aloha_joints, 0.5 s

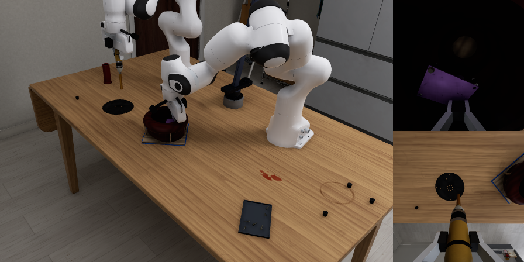R joints 12 -19 -2 147 -1 53 10, 467 -289 282, 0 0 -100, 0 100 0, 29. L joints -26 47 65 135 -62 44 -114, 390 16 71, -8 -2 -100, -33 -94 5, 0. Camera 1236 1090 859, -57 -63 -53, -75 66 3
[-0.448, 0.820, 1.130, 2.351, -1.075, 0.775, -1.988, 0.00, 0.202, -0.339, -0.027, 2.568, -0.011, 0.920, 0.180, 0.37]

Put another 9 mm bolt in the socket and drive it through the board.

[-0.449, 0.819, 1.130, 2.353, -1.077, 0.772, -1.985, 0.00, 0.203, -0.341, -0.029, 2.568, -0.008, 0.920, 0.178, 0.00]
